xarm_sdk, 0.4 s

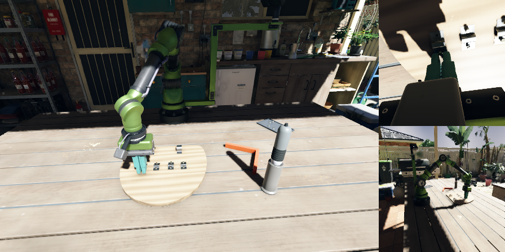R 451 -104 32, -5 0 -100, 3 100 0, 6. Camera 906 29 422, -88 5 -47, 7 100 -2
arm.set_servo_cartesian([451.0, -104.0, 32.4, -179.7, -2.7, 178.5])
arm.set_gripper_position(54)

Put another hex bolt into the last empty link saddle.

arm.set_servo_cartesian([449.1, -103.8, 31.4, -179.7, -2.7, 178.6])
arm.set_gripper_position(29)
